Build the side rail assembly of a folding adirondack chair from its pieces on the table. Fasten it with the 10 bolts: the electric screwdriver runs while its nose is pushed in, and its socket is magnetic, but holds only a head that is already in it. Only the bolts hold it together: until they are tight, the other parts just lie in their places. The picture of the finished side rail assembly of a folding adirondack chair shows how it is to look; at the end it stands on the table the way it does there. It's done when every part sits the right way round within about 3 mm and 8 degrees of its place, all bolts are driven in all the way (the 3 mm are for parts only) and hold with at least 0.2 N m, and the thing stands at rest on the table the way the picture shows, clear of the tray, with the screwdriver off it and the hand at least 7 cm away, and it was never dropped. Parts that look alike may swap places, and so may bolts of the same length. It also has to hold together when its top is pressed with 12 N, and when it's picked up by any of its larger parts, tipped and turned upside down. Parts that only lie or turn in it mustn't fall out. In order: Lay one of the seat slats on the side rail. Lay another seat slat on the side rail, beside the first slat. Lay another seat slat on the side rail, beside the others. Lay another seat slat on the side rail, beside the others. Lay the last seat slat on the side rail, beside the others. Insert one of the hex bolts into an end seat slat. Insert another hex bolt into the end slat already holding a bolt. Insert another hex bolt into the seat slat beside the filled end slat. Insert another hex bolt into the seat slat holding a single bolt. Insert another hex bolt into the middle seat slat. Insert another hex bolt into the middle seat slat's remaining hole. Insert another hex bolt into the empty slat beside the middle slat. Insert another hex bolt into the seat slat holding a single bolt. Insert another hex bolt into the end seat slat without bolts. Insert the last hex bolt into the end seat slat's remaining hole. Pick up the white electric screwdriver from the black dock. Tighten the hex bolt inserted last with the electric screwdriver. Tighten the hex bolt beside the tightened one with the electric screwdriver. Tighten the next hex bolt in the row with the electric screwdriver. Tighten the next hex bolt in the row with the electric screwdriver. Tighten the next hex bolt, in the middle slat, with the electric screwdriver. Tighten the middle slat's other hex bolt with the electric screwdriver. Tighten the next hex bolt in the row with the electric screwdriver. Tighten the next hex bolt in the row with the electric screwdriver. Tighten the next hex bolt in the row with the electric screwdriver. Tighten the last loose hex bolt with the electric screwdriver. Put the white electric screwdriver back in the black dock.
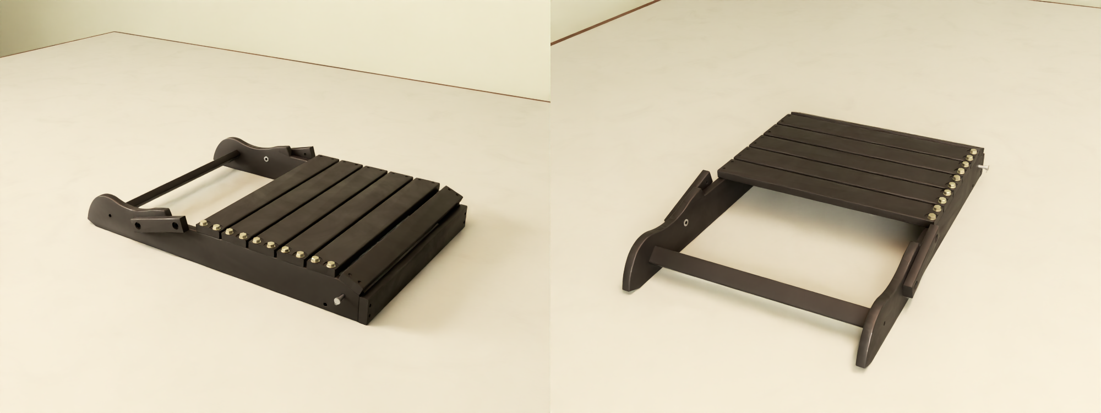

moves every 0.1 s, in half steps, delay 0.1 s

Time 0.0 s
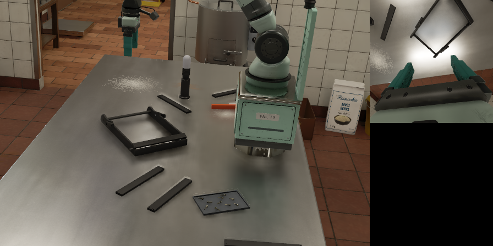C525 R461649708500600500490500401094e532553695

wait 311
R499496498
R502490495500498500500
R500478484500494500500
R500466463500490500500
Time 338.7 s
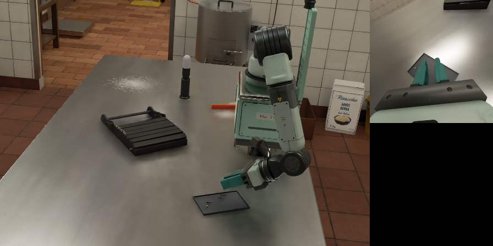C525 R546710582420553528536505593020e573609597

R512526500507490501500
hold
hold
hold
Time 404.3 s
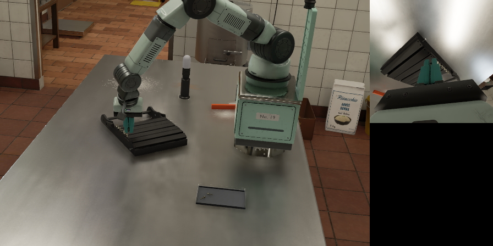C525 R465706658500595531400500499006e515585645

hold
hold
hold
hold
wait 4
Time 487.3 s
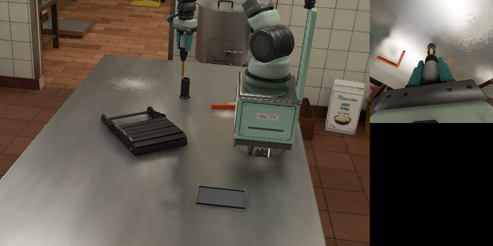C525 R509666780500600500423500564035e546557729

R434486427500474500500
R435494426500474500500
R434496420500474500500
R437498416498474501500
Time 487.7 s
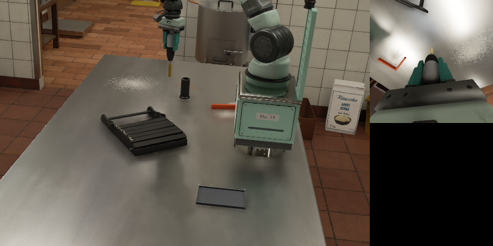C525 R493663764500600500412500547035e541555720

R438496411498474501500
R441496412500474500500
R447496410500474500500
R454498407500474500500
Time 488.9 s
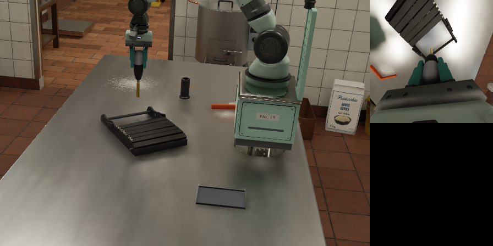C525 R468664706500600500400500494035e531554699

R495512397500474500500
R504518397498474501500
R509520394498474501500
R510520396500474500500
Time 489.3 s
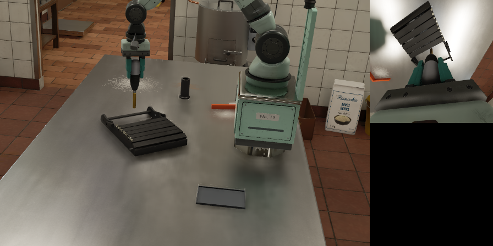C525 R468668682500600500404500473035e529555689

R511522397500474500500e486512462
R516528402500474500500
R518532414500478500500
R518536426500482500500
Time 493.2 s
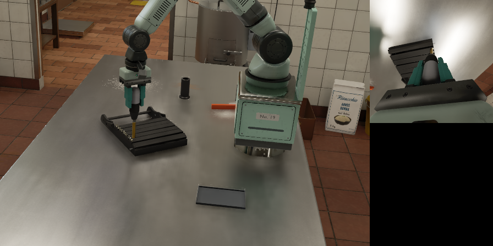C525 R470679652500600500413500450035e522562675

hold
R499502498
hold
R498500501
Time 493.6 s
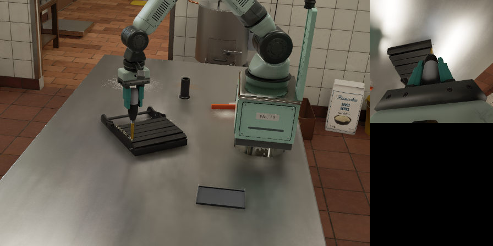C525 R469680651500600500413500450035e521563675

R498500501
hold
R500502500
hold
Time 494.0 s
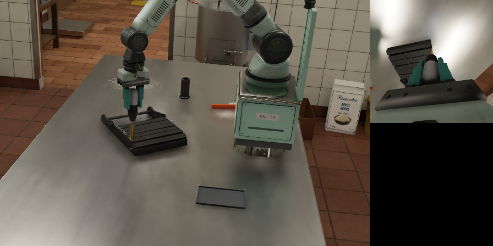C525 R469680651500600500413500450035e521563675

R500500500
R498500501
hold
R500500500
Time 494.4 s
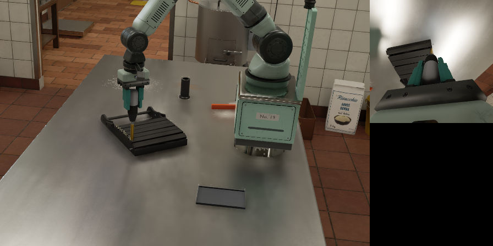C525 R469681652500600500413500450035e521563675

R499502498
R500498500
R500498500
hold
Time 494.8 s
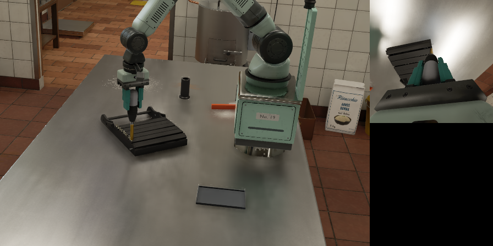C525 R469681652500600500413500450035e521563675

hold
hold
hold
hold
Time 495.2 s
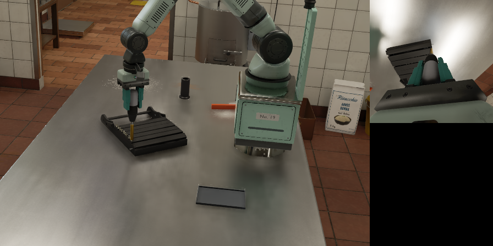C525 R469681652500600500413500450035e521563675

hold
hold
hold
hold
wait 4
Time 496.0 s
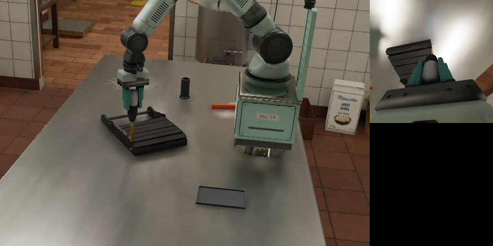C525 R469681652500600500413500450035e521563675

hold
hold
hold
hold
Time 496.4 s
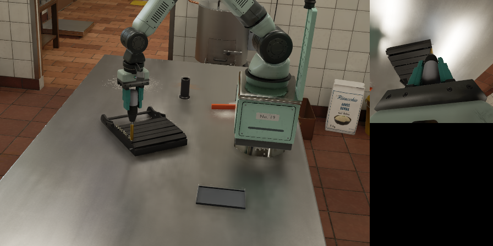C525 R469681652500600500413500450035e521563675

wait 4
R501498502
hold
hold
hold
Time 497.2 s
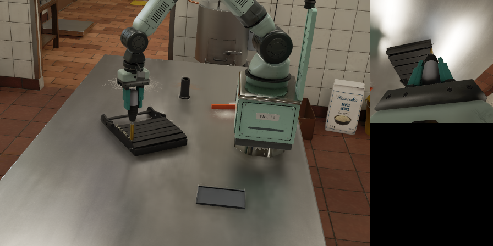C525 R469681652500600500413499450035e521563675

hold
hold
hold
hold
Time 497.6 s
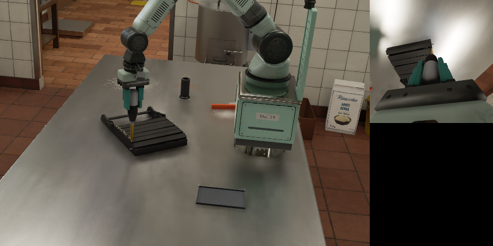C525 R469681652500600500413499450035e521563675

hold
hold
R500500500
R500504500
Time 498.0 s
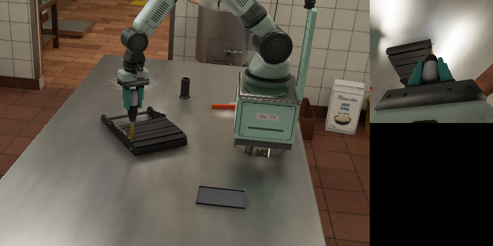C525 R469681652500600500413499450035e521563675

R501508502
R501508502
R502504499
R502506499
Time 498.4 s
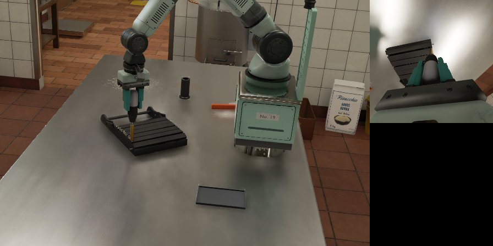C525 R469681652500600500413499450035e520564675

hold
R503506501
R503506501
R503508501
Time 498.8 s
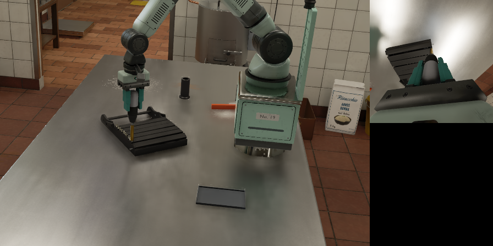C525 R469682652499600500413499450035e520564674

hold
hold
hold
R503508501
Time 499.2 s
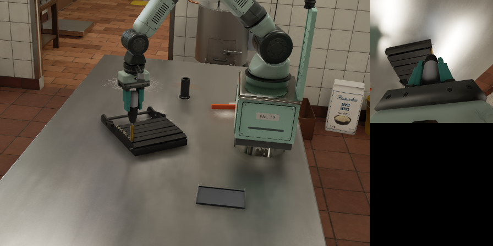C525 R469682652499600500413499450035e520564674

hold
hold
hold
R503508501
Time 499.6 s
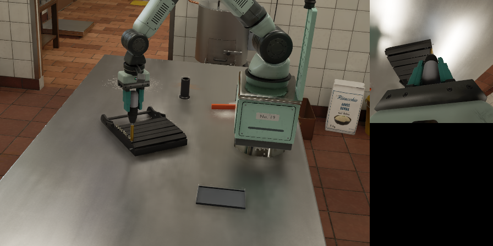C525 R469682652499600500413499450035e520564674

hold
hold
hold
R503508501
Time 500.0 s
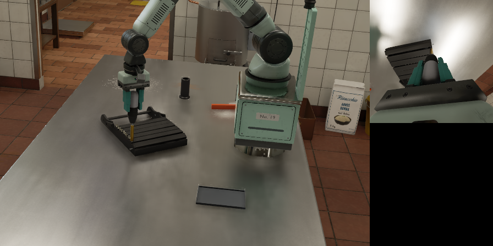C525 R469682652499600500413499450035e520564674

hold
hold
hold
R503508501
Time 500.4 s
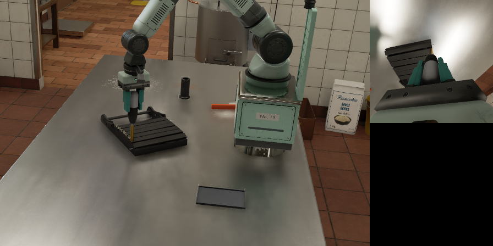C525 R469682652499600500413499450035e520564674

hold
hold
R503508501
hold
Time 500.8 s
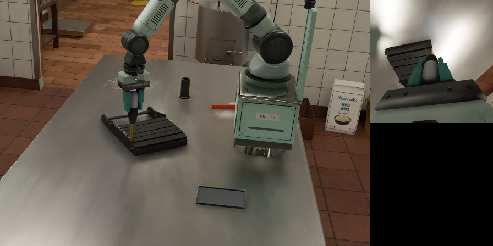C525 R469683652499600500413499450035e520564674

hold
R503508501
hold
hold
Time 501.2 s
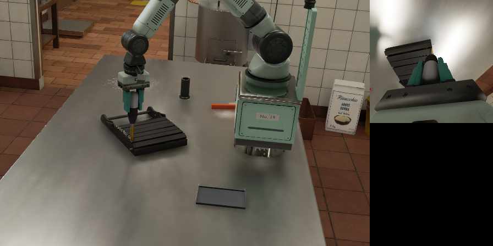C525 R469683652499600500413499450035e520564674

R503508501
hold
hold
R503508501
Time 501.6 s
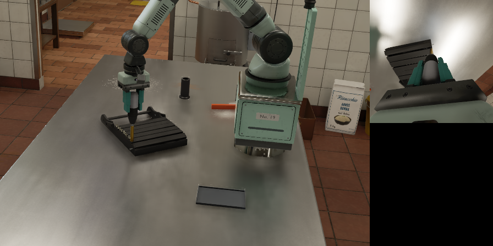C525 R469683652499600500413499450035e520564674

hold
hold
R503508501
hold
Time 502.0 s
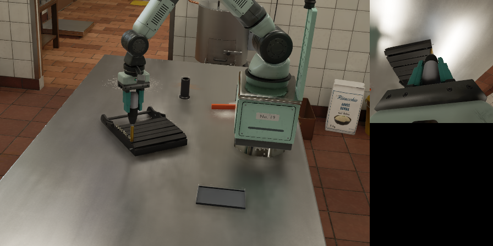C525 R469683652499600500413499450035e520564674

R503510501
hold
hold
hold
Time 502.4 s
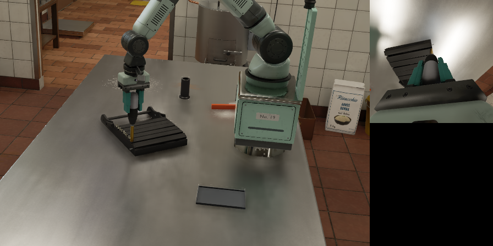C525 R469683652499600500413499450035e520564674

hold
hold
hold
hold
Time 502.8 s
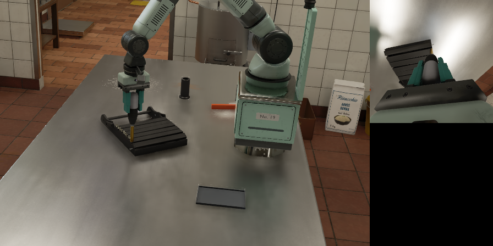C525 R469683652499600500413499450035e520564674

R503508501
hold
hold
R503510501
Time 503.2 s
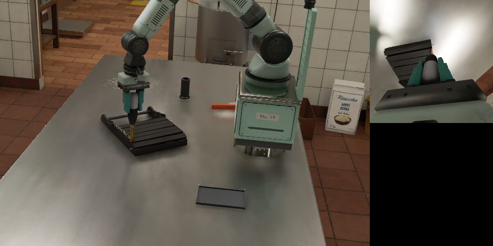C525 R469683652499600500414499450034e520564674

hold
hold
hold
hold
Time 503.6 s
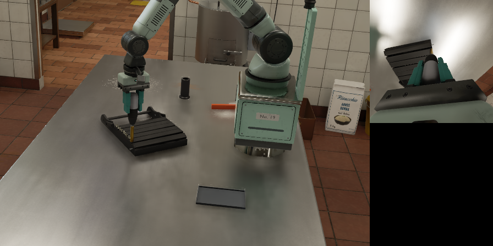C525 R469684652499600500413499450034e519565674

hold
Re521504412
hold
R502506499
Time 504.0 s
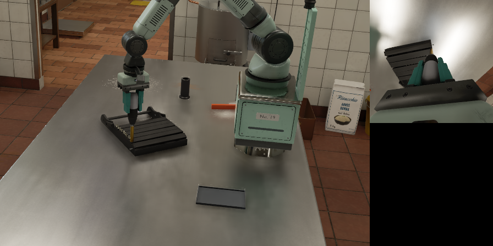C525 R469684652499600499413499450034e520564670

R502504499
R505502502499500503500
R510502506493500508500
R518502511488500516500
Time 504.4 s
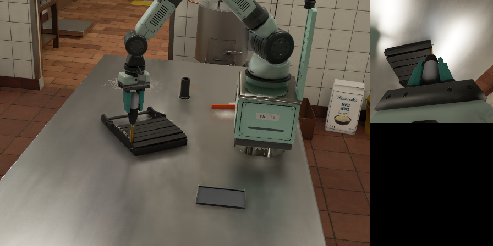C525 R469683652498600499413497450034e523564663

R527506515486500524500
R533508518484500528500
R534510520480500530500
R532512521483500526500
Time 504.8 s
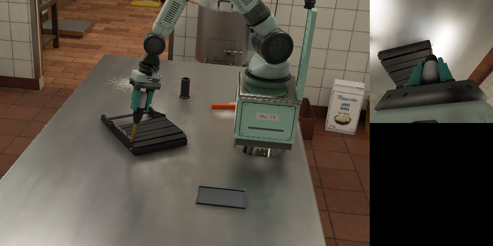C525 R475684655479597487416476451034e527558672

R529510518485500522500
R521504513490500515500
R512496505
R498488501504498495500
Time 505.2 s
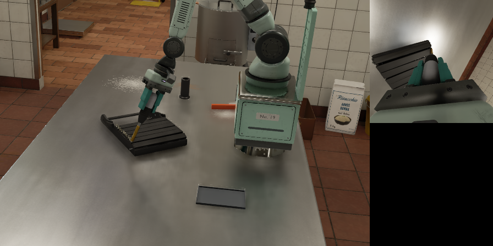C525 R480685658464591478421458455034e527557691

R487478501510498485500
R477476499514500476500
R470478496516500472500
R468486495518500471500
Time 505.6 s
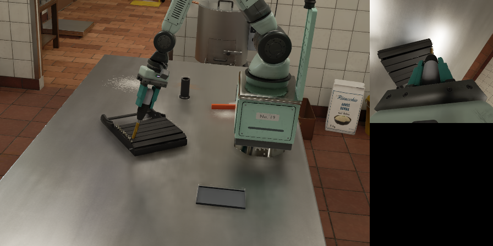C525 R476681658479597486416475451034e530555677

R466490496517500470500
R468494495516500472500
R477496497514500480500
R486498496509500488500
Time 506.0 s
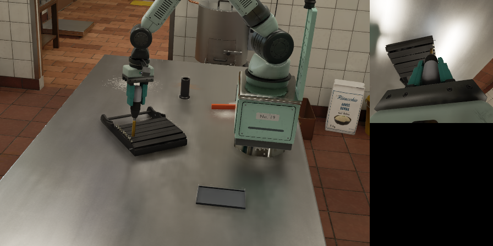C525 R470680657497600497414496450034e526559668

hold
hold
hold
hold
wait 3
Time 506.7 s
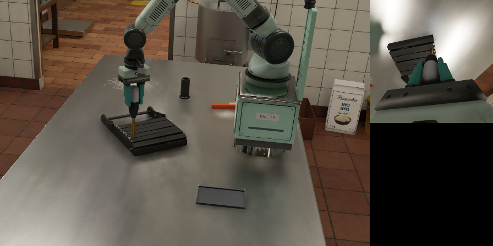C525 R469680657500600499414500450034e524562666

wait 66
R497498499
R495500496
R491500492
R489500488
R490502490
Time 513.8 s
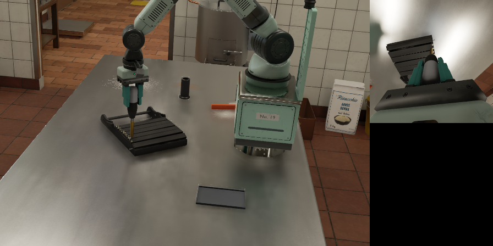C525 R468680656500600499414500450034e524562665

R494504494
R498504497
R499502498
R500502500
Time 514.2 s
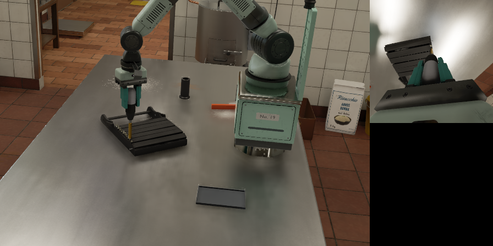C525 R467681655500600499414500450034e523564664

R500502500
R501504502
hold
hold
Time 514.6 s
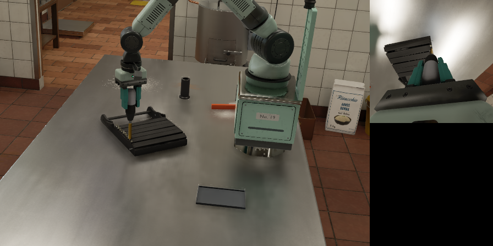C525 R467681655500600499414500450034e522564664

R500500500
hold
hold
hold
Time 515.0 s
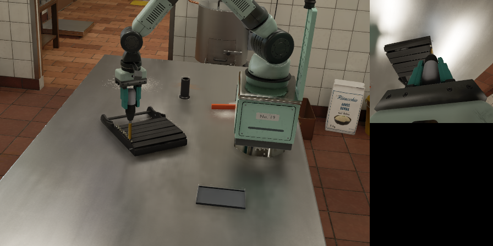C525 R467681655500600499414500450034e522564664

hold
hold
hold
hold
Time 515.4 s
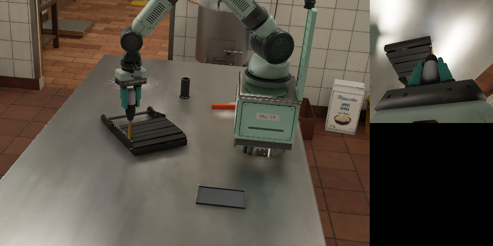C525 R467681655500600499414500450034e522564664

hold
R500504500
R500506500
R503506501
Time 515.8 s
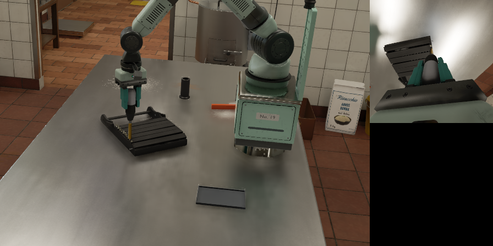C525 R467681655500600499414500450034e522564664

R503506501
hold
hold
R503508501
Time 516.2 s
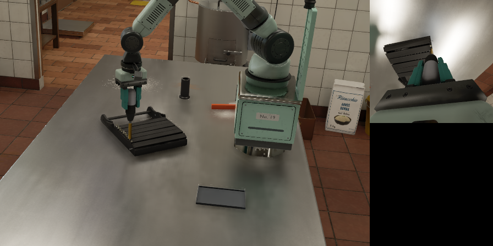C525 R467682655500600499414500450034e522564664

hold
hold
hold
hold
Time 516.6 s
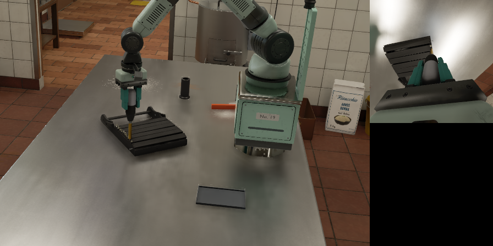C525 R467682655500600499414499450034e522564664

R502508499
hold
hold
hold
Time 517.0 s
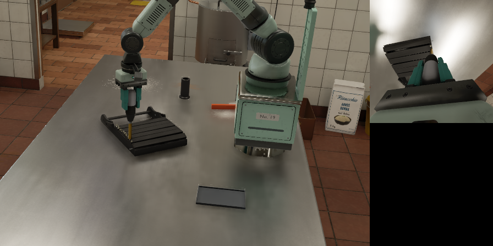C525 R467682655500600500414500450034e522564664

R503508501
hold
hold
hold
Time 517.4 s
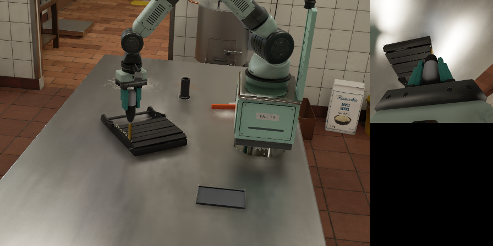C525 R467682655500600499414500450034e522564664

R503508501
hold
hold
hold
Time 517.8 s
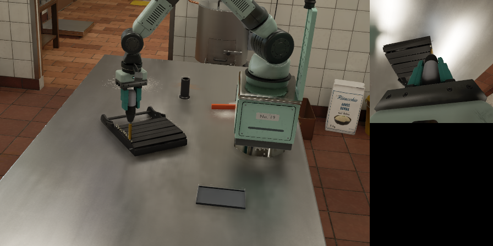C525 R467682655500600499414499450034e522564664

R502508499
hold
hold
hold
